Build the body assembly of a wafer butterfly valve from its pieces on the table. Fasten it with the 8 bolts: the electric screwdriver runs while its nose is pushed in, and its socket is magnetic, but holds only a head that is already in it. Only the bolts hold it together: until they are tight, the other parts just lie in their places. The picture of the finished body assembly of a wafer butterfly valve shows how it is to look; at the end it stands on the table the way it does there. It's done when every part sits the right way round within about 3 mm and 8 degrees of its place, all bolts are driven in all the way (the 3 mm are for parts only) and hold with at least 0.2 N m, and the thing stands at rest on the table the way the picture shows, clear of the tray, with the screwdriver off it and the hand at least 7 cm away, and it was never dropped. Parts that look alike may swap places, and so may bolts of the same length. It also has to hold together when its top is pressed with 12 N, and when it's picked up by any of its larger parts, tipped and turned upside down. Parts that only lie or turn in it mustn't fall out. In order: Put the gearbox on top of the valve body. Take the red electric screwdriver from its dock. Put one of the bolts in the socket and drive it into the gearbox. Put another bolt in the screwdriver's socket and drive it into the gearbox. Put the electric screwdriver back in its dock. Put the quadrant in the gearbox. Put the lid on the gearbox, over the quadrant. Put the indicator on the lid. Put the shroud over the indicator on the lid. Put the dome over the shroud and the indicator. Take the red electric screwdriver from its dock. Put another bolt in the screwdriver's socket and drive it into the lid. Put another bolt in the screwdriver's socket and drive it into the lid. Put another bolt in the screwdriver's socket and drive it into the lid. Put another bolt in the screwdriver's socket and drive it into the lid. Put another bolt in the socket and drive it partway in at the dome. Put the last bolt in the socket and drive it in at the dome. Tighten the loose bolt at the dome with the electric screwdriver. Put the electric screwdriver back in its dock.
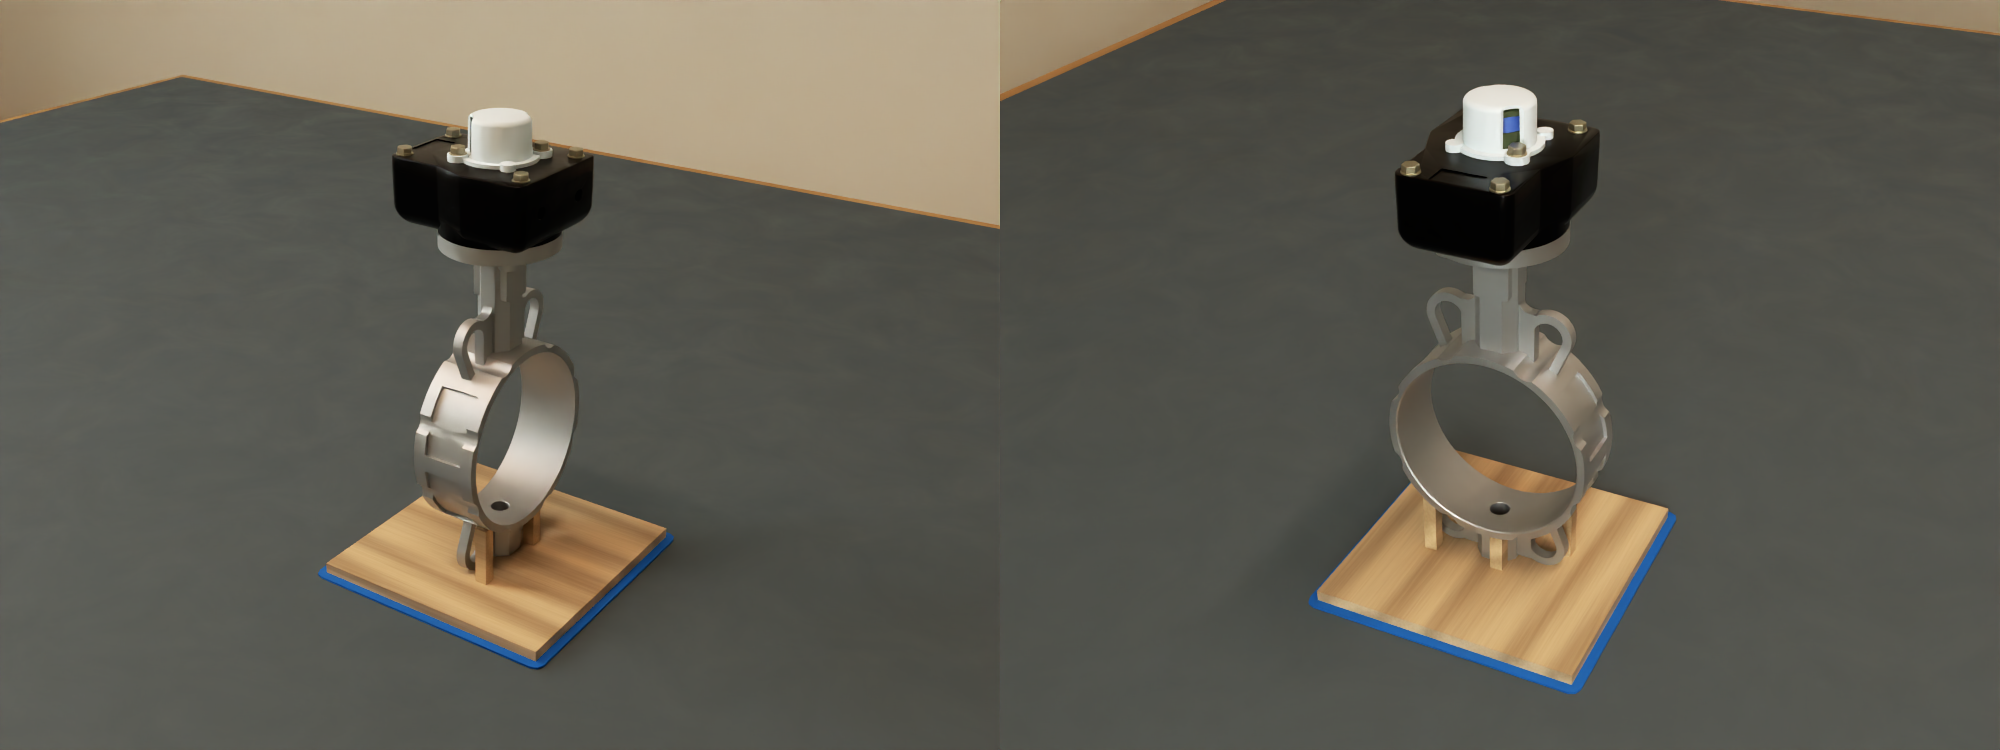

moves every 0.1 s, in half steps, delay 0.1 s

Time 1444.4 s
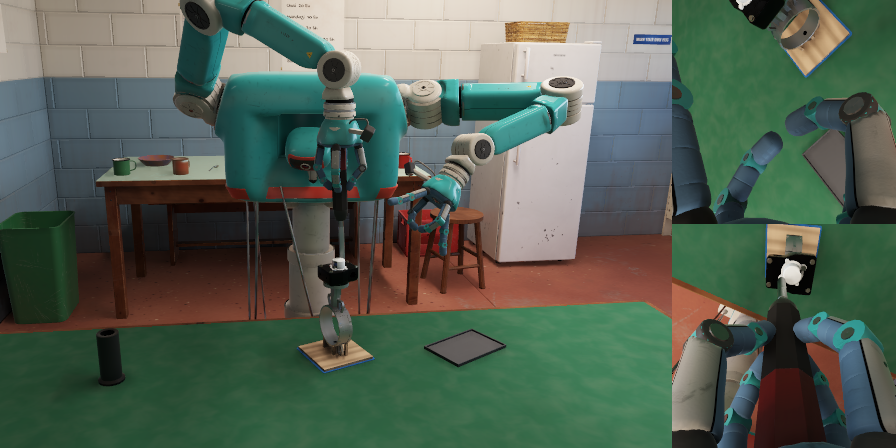C515 R501561533502600501402502517021t500483623i518500622m500518623r484500623e439477557 L541587547443573462451507587009t500511611i590500614m500489611r410500614e628525605

Rt501521488i470504480m503469479r529504480
Rt501521488i470504480m503468478r529504480
Rt501520488i470504480m503468478r529504480
Ri470504480m503469478r529504480
Rt501521488i470504480m503469479r529504480
Rt501521488i470504480m503469478r529504480
Rt501520488i470504480m503468478r529504480
Rt501520488i470504480m503468478r529504480
Rt501520488i470504480m503469478r529504480
Rt501521488i470504480m503469478r529504480
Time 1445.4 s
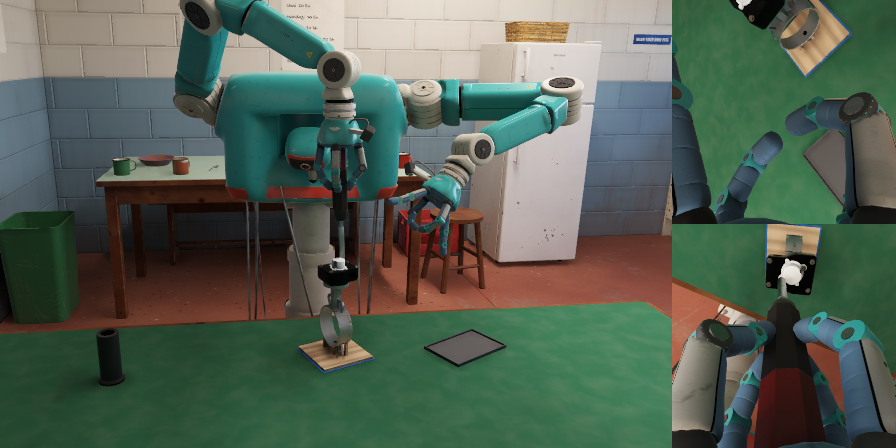C515 R501561533502600501402502517021t500483622i518500622m500518623r484500623e439477557 L541587547443573462451507587009t500511611i590500614m500489611r410500614e628525605

Rt501520488i470504480m503468478r529504480
Rt501520488i470504480m503468478r529504480
Rt501520488i470504480m503469478r529504480
Rt501520488i470504480m503469478r529504480
Rt501520488i470504480m503468478r529504480
Rt501520488i470504480m503468478r529504480
Rt501520488i470504480m503468478r529504480
Rt501520488i470504480m503469478r529504480
Rt501520488i470504480m503469478r529504480
Rt501520488i470504480m503468478r529504480
Rt501520488i470504480m503468478r529504480
Rt501520488i470504480m503468478r529504480
Rt501520488i470504480m503469478r529504480
Rt501520488i470504480m503469478r529504480
Rt501520488i470504480m503468478r529504480
Rt501520488i470504480m503468478r529504480
Rt501520488i470504480m503468478r529504480
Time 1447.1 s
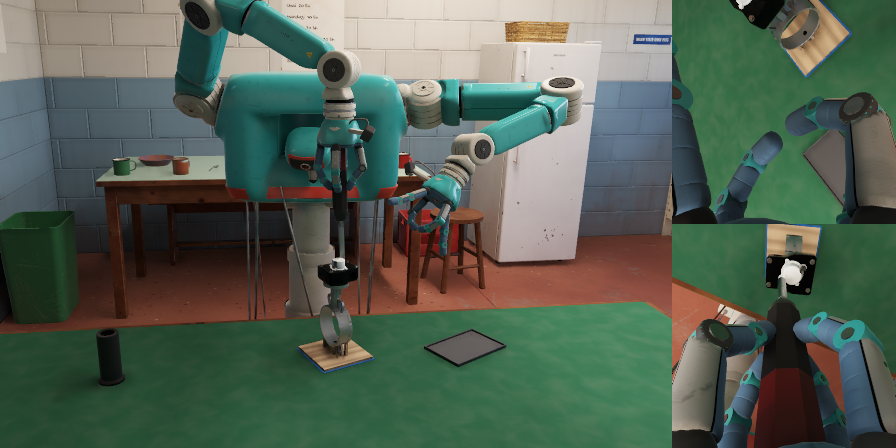C515 R501561533502600501402502517021t500483622i518500622m500518623r484500623e439477557 L541587547443573462451507587009t500511611i590500614m500489611r410500614e628525605

Rt501520488i470504480m503469478r529504480
Rt501520488i470504480m503469478r529504480
Rt501520488i470504480m503468478r529504480
Rt501520488i470504480m503468478r529504480
Rt501520488i470504480m503468478r529504480
Rt501520488i470504480m503468478r529504480
Rt501520488i470504480m503469478r529504480
Rt501520488i470504480m503468478r529504480
Rt501520488i470504480m503468478r529504480
Rt501520488i470504480m503468478r529504480
Rt501520488i470504480m503468478r529504480
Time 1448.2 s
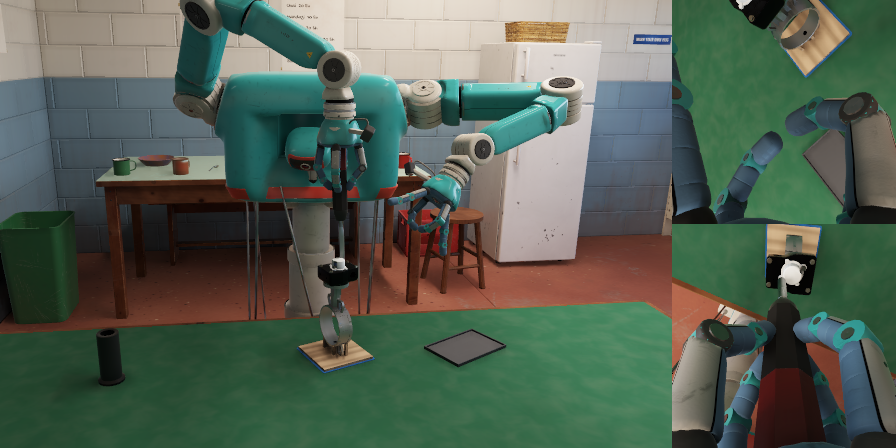C515 R501561533502600501402502517021t500483622i518500622m500518623r484500623e439477557 L541587547443573462451507587009t500511611i590500614m500489611r410500614e628525605

Rt501520488i470504480m503468478r529504480
Rt501520488i470504480m503468478r529504480
Rt501520488i470504480m503468478r529504480
Rt501520488i470504480m503468478r529504480
Rt501520488i470504480m503468478r529504480
Rt501520488i470504480m503468478r529504480
Rt501520488i470504480m503468478r529504480
Rt501520488i470504480m503468478r529504480
Rt501520488i470504480m503468478r529504480
Rt501520488i470504480m503468478r529504480
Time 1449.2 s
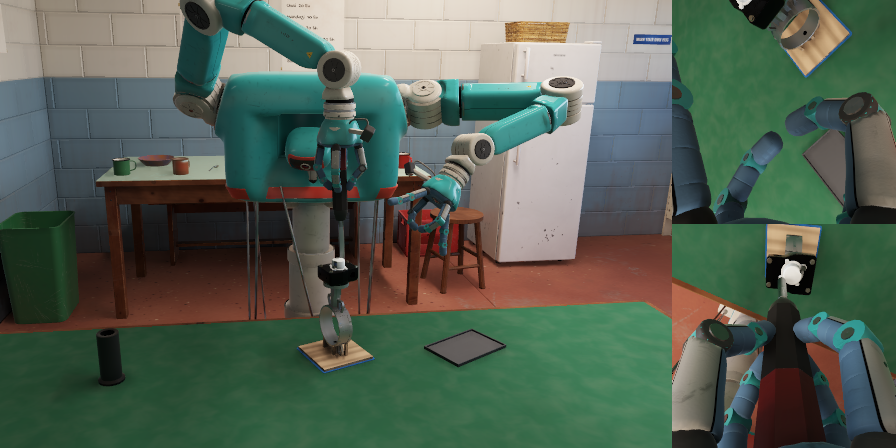C515 R501561533502600501402502517021t500483622i518500622m500518623r484500623e439477557 L541587547443573462451507587009t500511611i590500614m500489611r410500614e628525605

Rt501520488i470504480m503468478r529504480
Rt501520488i470504480m503468478r529504480
Rt501520488i470504480m503468478r529504480
Rt501520488i470504480m503468478r529504480
Rt501520488i470504480m503468478r529504480
Rt501520488i470504480m503468478r529504480
Rt501520488i470504480m503468478r529504480
Rt501520488i470504480m503468478r529504480
Rt501520488i470504480m503468478r529504480
Rt501520488i470504480m503468478r529504480
Rt501520488i470504480m503468478r529504480
Rt501520488i470504480m503468478r529504480
Rt501520488i470504480m503468478r529504480
Rt501520488i470504480m503468478r529504480
Rt501520488i470504480m503468478r529504480
Rt501520488i470504480m503468478r529504480
Rt501520488i470504480m503468478r529504480
Rt501520488i470504480m503468478r529504480
Rt501520488i470504480m503468478r529504480
Rt501520488i470504480m503468478r529504480
Rt501520488i470504480m503468478r529504480
Rt501520488i470504480m503468478r529504480
Rt501520488i470504480m503468478r529504480
Rt501520488i470504480m503468478r529504480
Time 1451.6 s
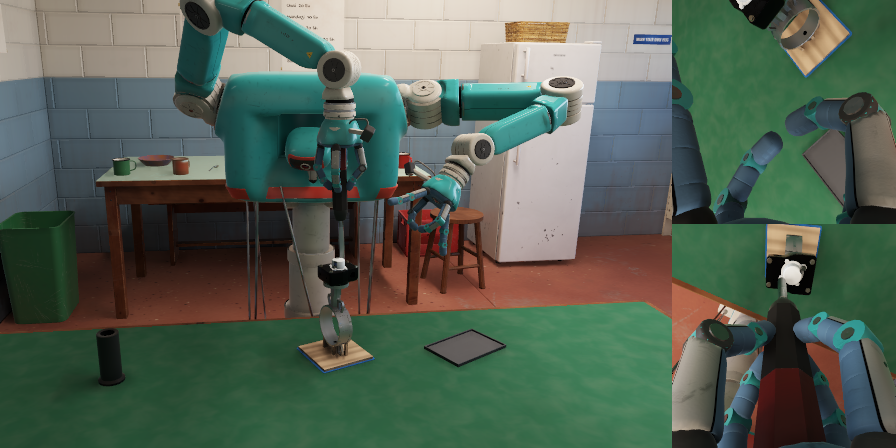C515 R501561533502600501402502517021t500483622i518500622m500518623r484500623e439477557 L541587547443573462451507587009t500511611i590500614m500489611r410500614e628525605

Rt501520488i470504480m503468478r529504480
Rt501520488i470504480m503468478r529504480
Rt501520488i470504480m503468478r529504480
Rt501520488i470504480m503468478r529504480
Rt501520488i470504480m503468478r529504480
Rt501520488i470504480m503468478r529504480
Rt501520488i470504480m503468478r529504480
Rt501520488i470504480m503468478r529504480
Rt501520488i470504480m503468478r529504480
Rt501520488i470504480m503468478r529504480
Rt501520488i470504480m503468478r529504480
Rt501520488i470504480m503468478r529504480
Rt501520488i470504480m503468478r529504480
Rt501520488i470504480m503468478r529504480
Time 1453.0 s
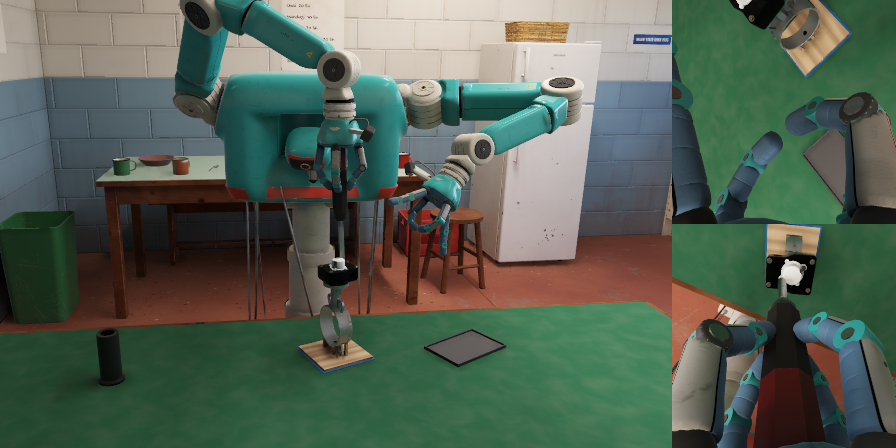C515 R501561533502600501402502517021t500483622i518500622m500518623r484500623e439477557 L541587547443573462451507587009t500511611i590500614m500489611r410500614e628525605

Rt501520488i470504480m503468478r529504480
Ri470504481m503468478r529504480
Ri470504481m503468478r529504480
Rt501520488i470504480m503468478r529504480
Rt501520488i470504480m503468478r529504480
Rt501520488i470504480m503468478r529504480
Ri470504481m503468478r529504480
Ri470504481m503468478r529504480
Ri470504481m503468478r529504480
Rt501520488i470504480m503468478r529504480
Ri470504481m503468478r529504480
Ri470504481m503468478r529504480
Ri470504481m503468478r529504480
Ri470504481m503468478r529504480
Rt501520489i470504481m503468478r529504480
Rt501520489i470504481m503468478r529504480
Ri470504481m503468478r529504480
Rt501520488i470504480m503468477r529504480
Rt501520488i470504480m503468477r529504480
Rt501520488i470504480m503468477r529504480
Rt501520488i470504480m503468477r529504479
Ri470504481m503468478r529504480
Ri470504481m503468478r529504480
Ri470504481m503468478r529504480
Rt501520488i470504480m503468477r529504480
Rt501520488i470504480m503468477r529504480
Rt501520488i470504480m503468477r529504480
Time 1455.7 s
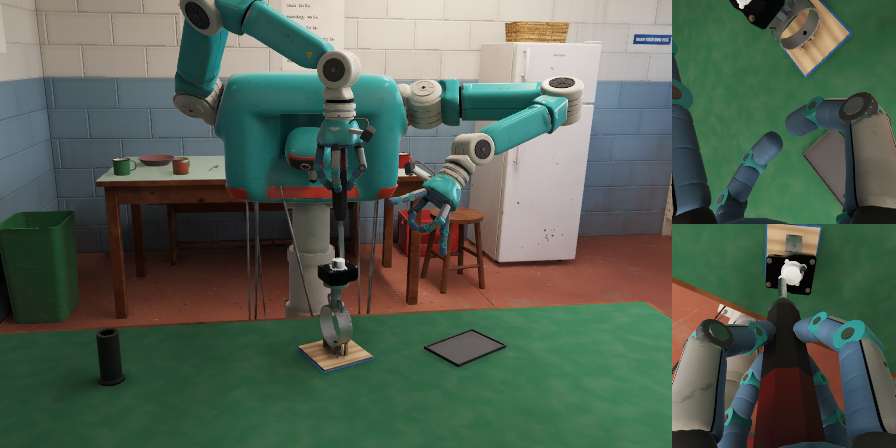C515 R501561533502600501402502517021t500483623i518500622m500517623r484500623e439477557 L541587547443573462451507587009t500511611i590500614m500489611r410500614e628525605

Ri470504481m503468478r529504480
Ri470504481m503468478r529504480
Ri470504481m503468478r529504480
Rt501520488i470504480m503468477r529504480
Rt501520488i470504480m503468477r529504480
Rt501520488i470504480m503468477r529504480
Rt501520489i470504481m503468478r529504480
Rt501520489i470504481m503468478r529504480
Rt501520488i470504480m503468477r529504480
R501494504t501520488i470504480m503468477r529504480
Rt501520488i470504480m503468477r529504480
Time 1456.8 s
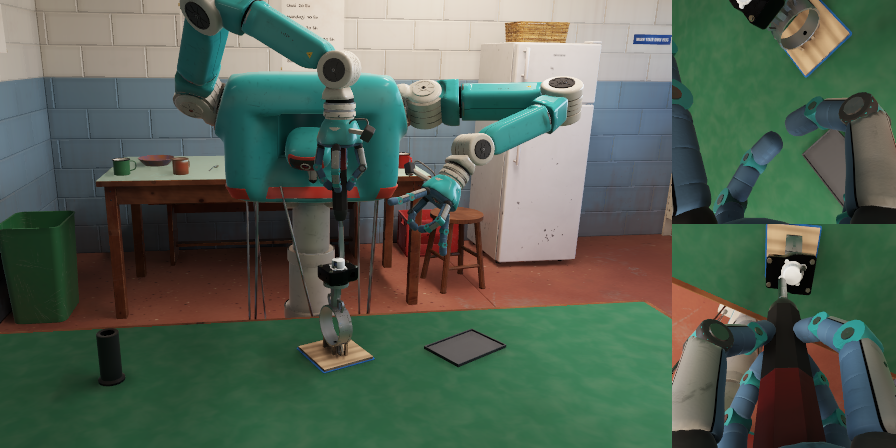C515 R501561533502600501402502517021t500483623i518500622m500517623r484500623e439477557 L541587547443573462451507587009t500511611i590500614m500489611r410500614e628525605

R498492502t501520488i470504480m503468477r529504480
R498492502t501520488i470504480m503469478r529504480
Rt501520488i470504480m503469478r529504480
Rt501520488i470503480m503469478r529504480
Rt501520488i470503480m503468478r529503480
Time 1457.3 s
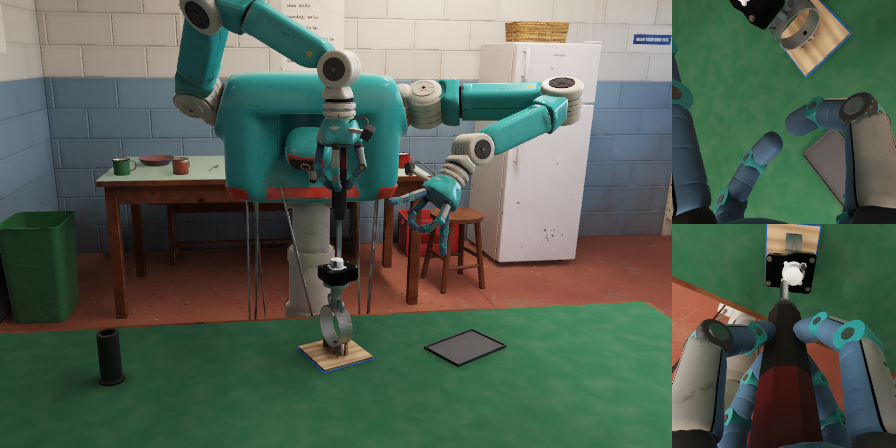C515 R501561533501600501402501517021t500483623i518500622m500517623r484500623e439477557 L541587547443573462451507587009t500511611i590500614m500489611r410500614e628525605

Rt501520488i470503480m503468478r529503480
Rt501520488i470503480m503469478r529503480
Rt501520488i470503480m503469478r529503480
Rt501520488i470503480m503469478r529503480
Rt501520488i470503480m503468478r529503480
Rt501520488i470503480m503468478r529503480
Rt501520488i470503480m503469478r529503480
Rt501520488i470503480m503469478r529503480
Rt501520488i470503480m503469478r529503480
Rt501520488i470503480m503468478r529503480
Rt501520488i470503480m503468478r529503480
Rt501520488i470503480m503469478r529503480
Rt501520488i470503480m503469478r529503480
Rt501520488i470503480m503469478r529503480
Rt501520488i470503480m503468478r529503480
Rt501520488i470503480m503468478r529503480
Rt501520488i470503480m504469478r529503480
Rt501520488i470503480m504469478r529503480
Rt501520488i470503480m504469478r529503480
Rt501520488i470503480m504468478r529503480
Rt501520488i470503480m504468478r529503480
Rt501520488i470503480m504469478r529503480
Rt501520488i470503480m504469478r529503480
Rt501520488i470503480m504469478r529503480
Rt501520488i470503480m504468478r529503480
Rt501520488i470503480m504468478r529503480
Rt501520488i470503480m504469478r529503480
Rt501520488i470503480m504469478r529503480
Rt501520488i470503480m504469478r529503480
Rt501520488i470503480m504468478r529503480
Rt501520488i470503480m504468478r529503480
Rt501520488i470503480m504469478r529503480
Rt501520488i470503480m504469478r529503480
Rt501520488i470503480m504469478r529503480
Rt501520488i470503480m504468478r529503480
Rt501520488i470503480m504468478r529503480
Rt501520488i470503480m504469478r529503480
Rt501520488i470503480m504469478r529503480
Rt501520488i470503480m504469478r529503480
Rt501520488i470503480m504468478r529503480
Rt501520488i470503480m504468478r529503480
Rt501520488i470503480m504469478r529503480
Rt501520488i470503480m504469478r529503480
Rt501520488i470503480m504469478r529503480
Rt501520488i470503480m504468478r529503480
Rt501520488i470503480m504468478r529503480
Rt501520488i470503480m504469478r529503480
Rt501520488i470503480m504469478r529503480
Rt501520488i470503480m504469478r529503480
Rt501520488i470503480m504469478r529503480
Rt501520488i470503480m504469478r529503480
Rt501520488i470503480m504469478r529503480
Rt501520488i470503480m504469478r529503480
Rt501520488i470503480m504469478r529503480
Rt501520488i470503480m504469478r529503480
Rt501520488i470503480m504469478r529503480
Rt501520488i470503480m504469478r529503480
Rt501520488i470503480m504469478r529503480
Rt501520488i470503480m504469478r529503480
Rt501520488i470503480m504469478r529503480
Rt501520488i470503480m504469478r529503480
Rt501520488i470503480m504469478r529503480
Rt501521488i470503480m504469478r529503480
Rt501521488i470503480m504469478r529503480
Rt501520488i470503480m504469478r529503480
Rt501521488i470503480m504469478r529503480
Rt501521488i470503480m504469478r529503480
Rt501521488i470503480m504469478r529503480
Rt501521488i470503480m504469478r529503480
Rt501521488i470503480m504469478r529503480
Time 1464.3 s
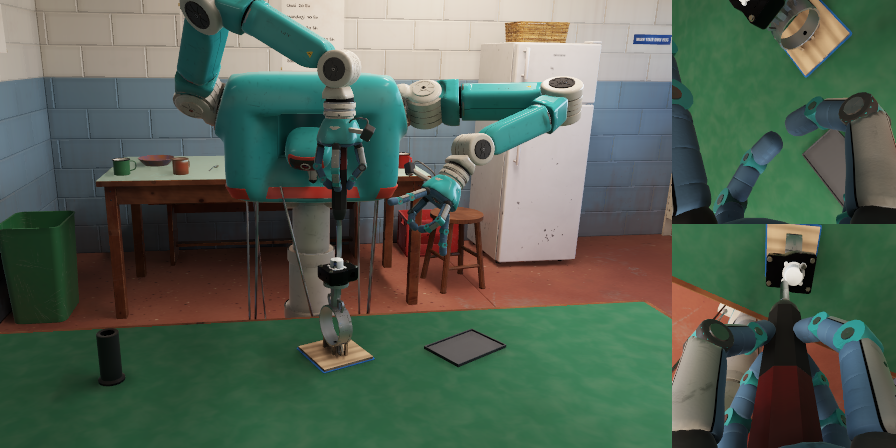C515 R501561533501600501402501517021t500483623i518500622m500517622r484500623e439477557 L541587547443573462451507587009t500511611i590500614m500489611r410500614e628525605

Rt501521488i470503480m504469478r529503480
Rt501521488i470503480m504469478r529503480
Rt501521488i470503480m504469478r529503480
Ri470503480m504469478r529503480
Rt501521487i470503480m504469478r529503480
Rt501521487i470503480m504469478r529503480
Rt501521487i470503480m504469478r529503480
Ri470503480m504469478r529503480
Ri470503480m504469478r529503480
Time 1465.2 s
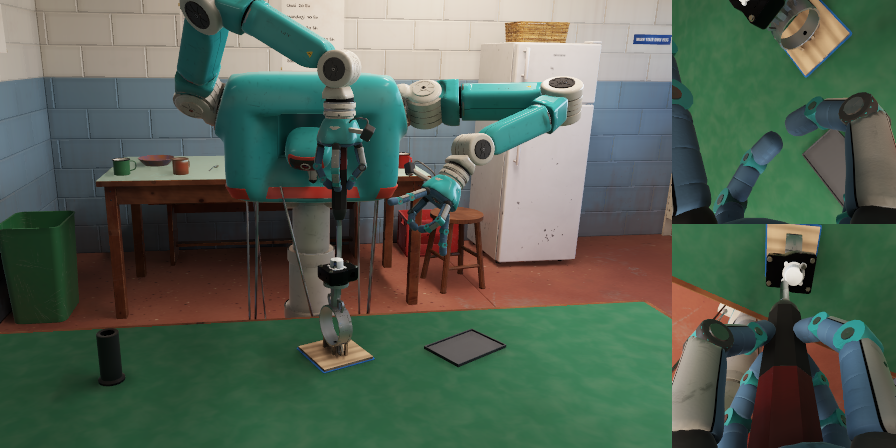C515 R501561533501600501402501517021t500483623i518500622m500517622r484500623e439477557 L541587547443573462451507587009t500511611i590500614m500489611r410500614e628525605

Rt501521488i470503480m504469479r529503480
Rt501521488i470503480m504469479r529503480
Ri470503480m504469478r529503480
Rt501521487i470503480m504469478r529503480
Rt501521487i470503480m504469478r529503480
Rt501521487i470503480m504469478r529503480
Ri470503480m504469478r529503480
Ri470503480m504469478r529503480
Rt501521488i470503480m504469479r529503480
Rt501521488i470503480m504469479r529503480
Rt501521487i470503480m504469478r529503480
Rt501521487i470503480m504469478r529503480
Rt501521487i470503480m504469478r529503480
Rt501521487i470503480m504469478r529503480
Rt501521488i470503480m504469479r529503480
Rt501521488i470503480m504469479r529503480
Rt501521487i470503480m504469478r529503480
R496494503t501521487i470503480m504469478r529503480e503494508
Rt501521487i470503480m504469478r529503480
R496496503t501521487i470503480m504469478r529503480
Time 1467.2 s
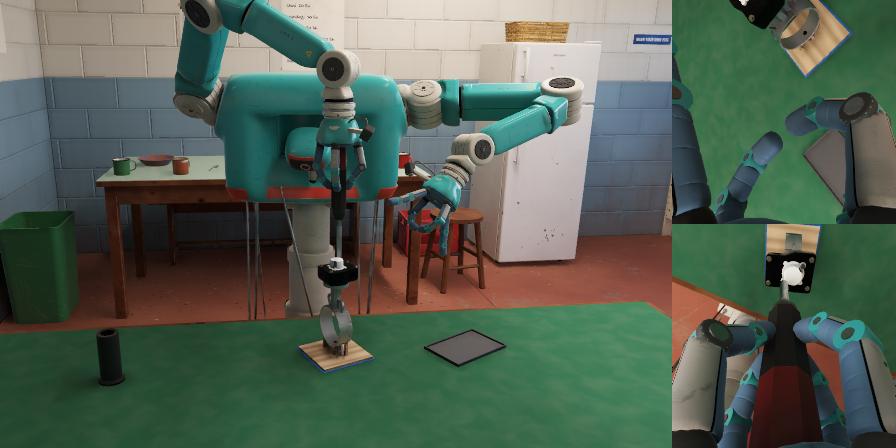C515 R501561533501600501402501517021t500483623i518500622m500517623r484500623e439477558 L541587547443573462451507587009t500511611i590500614m500489611r410500614e628525605

R494496503t501521488i470503480m504469479r529503480
Rt501521488i470503480m504469479r529503480
Rt501521487i470503480m504469478r529503480
R498494502t501521487i470503480m504469478r529503480
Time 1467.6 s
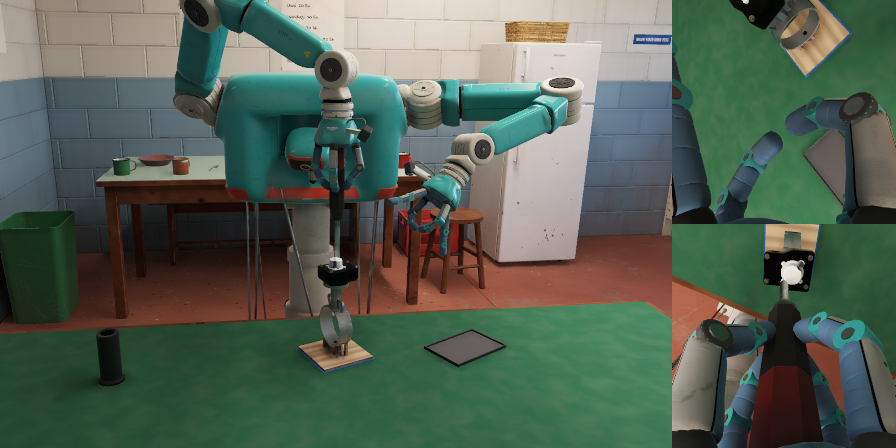C515 R500561534501600501401501517021t500483623i518500622m500517623r484500623e438476558 L541587547443573462451507587009t500511611i590500614m500489611r410500614e628525605

Rt501521487i470503480m504469478r529503480
Rt501521488i470503480m504469479r529503480
Rt501521488i470503480m504469479r529503480
Rt501521487i470503480m504469478r529503480
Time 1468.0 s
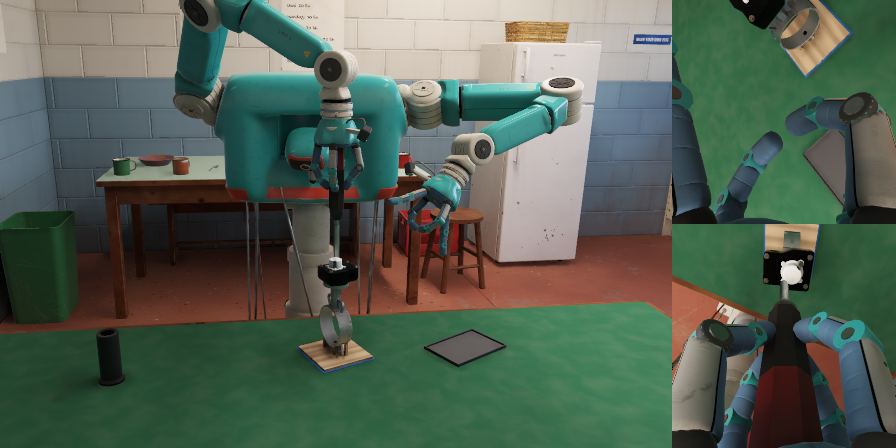C515 R500561534501600501402501517021t500483623i518500622m500517623r484500623e438476558 L541587547443573462451507587009t500511611i590500614m500489611r410500614e628525605

Rt501521487i470503480m504469478r529503480
Rt501521487i470503480m504469478r529503480
Rt501521488i470503480m504469479r529503480
Rt501521488i470503480m504469479r529503480
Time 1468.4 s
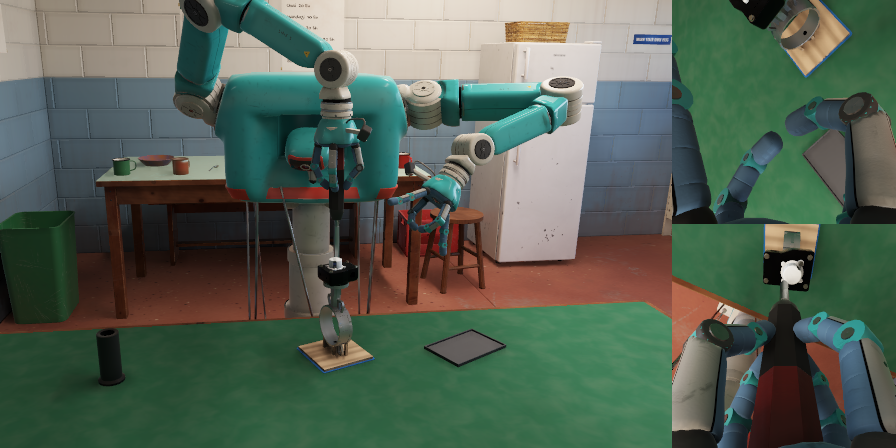C515 R500561534501600501402501517021t500483623i518500622m500517623r484500623e438476558 L541587547443573462451507587009t500511611i590500614m500489611r410500614e628525605

Rt501521487i470503480m504469478r529503480
Rt501521487i470502480m504469478r529503480
Rt501521487i470502480m504469478r529503480
Rt501521487i470502480m504469478r529503480
Rt501521488i470502480m504469479r529502480
Rt501521488i470502480m504469479r529502480
Rt501521487i470502480m504469478r529502480
Rt501521487i470502480m504469478r529502480
Rt501521487i470502480m504469478r529502480
Rt501521487i470502480m504469478r529502480
Rt501521488i470502480m504469479r529502480
Rt501521488i470502480m504469479r529502480
Rt501521487i470502480m504469478r529502480
Rt501521487i470502480m504469478r529502480
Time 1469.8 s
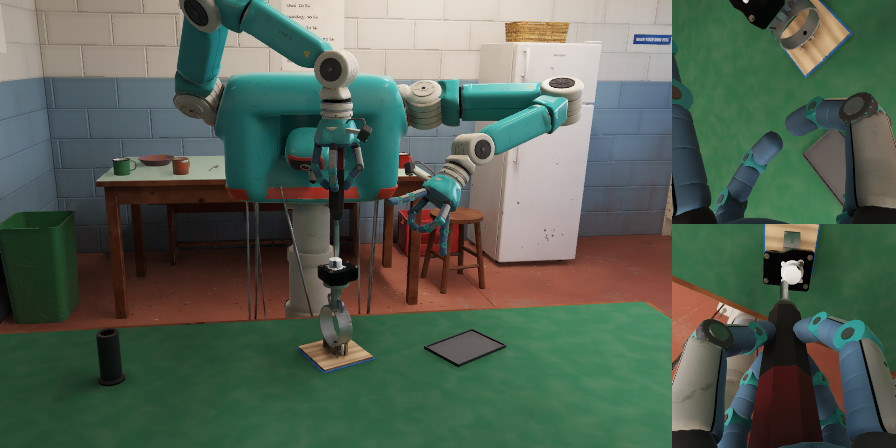C515 R500561534501600501402501517021t500483623i518500622m500517623r484500623e438476558 L541587547443573462451507587009t500511611i590500614m500489611r410500614e628525605

Rt501521487i470502480m504469478r529502480
Rt501521487i470502480m504469479r529502480
Rt501521487i470502480m504469479r529502480
Rt501521487i470502480m504469478r529502480
Rt501521487i470502480m504469478r529502480
Rt501521487i470502480m504469478r529502480
Rt501521487i470502480m504469479r529502480
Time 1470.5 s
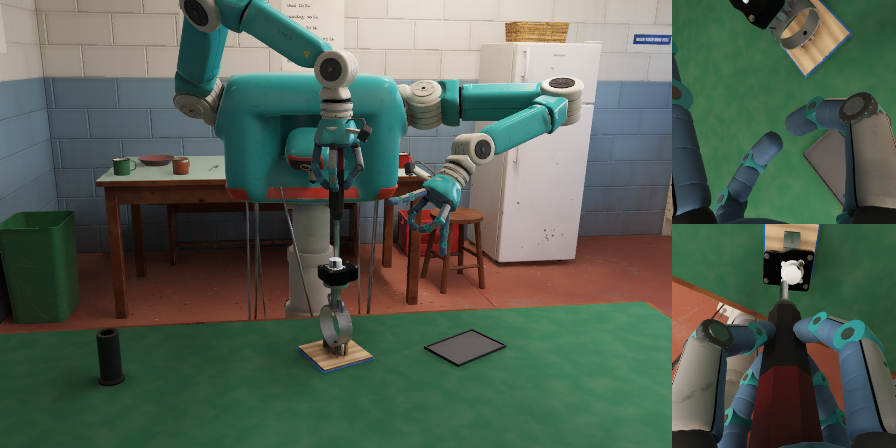C515 R500561534501600501402501517021t500483623i518500622m500517623r484500623e438476558 L541587547443573462451507587009t500511611i590500614m500489611r410500614e628525605

Rt501521487i470502480m504469479r529502480
Rt501521487i470502480m504469479r529502480
Rt501521487i470502480m504469478r529502480
Rt501521487i470502480m504469478r529502480
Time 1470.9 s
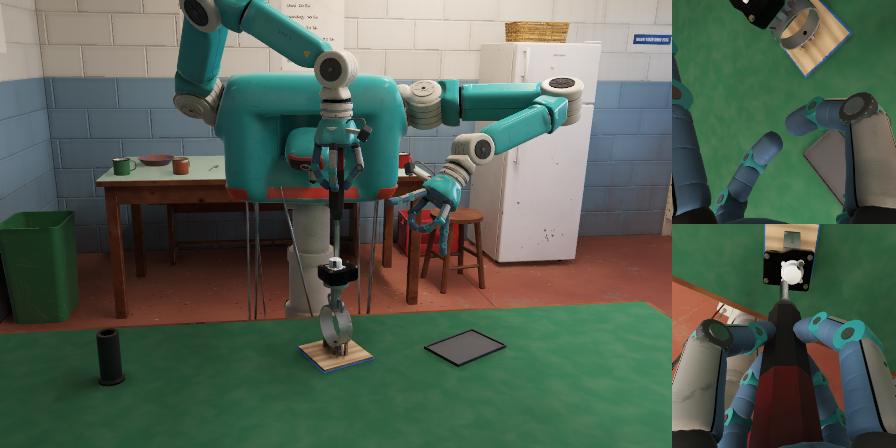C515 R500561534501600501402501517021t500483623i518500622m500517623r484500623e438476558 L541587547443573462451507587009t500511611i590500614m500489611r410500614e628525605

Rt501521487i470502480m504469479r529502480
Rt501521487i470502480m504469479r529502480
Rt501521487i470502480m504469479r529502480
Rt501521487i470502480m504469478r529502480
Rt501521487i470502480m504469478r529502480
Rt501521487i470502480m504469479r529502480
Rt501521487i470502480m504469479r529502480
Rt501521487i470502480m504469479r529502480
Rt501521487i470502480m504469478r529502480
Rt501521487i470502480m504469478r529502480
Rt501521487i470502480m504469479r529502480
